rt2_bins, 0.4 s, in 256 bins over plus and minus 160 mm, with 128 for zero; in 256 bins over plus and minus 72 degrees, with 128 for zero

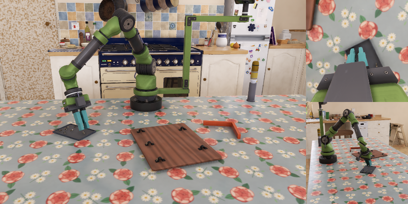R 324 -270 34, 34 27 -90, 62 -79 0, 13. Camera 1259 -83 433, -95 9 -31, 9 100 1

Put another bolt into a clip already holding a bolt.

0 127 126 125 142 110 127 220
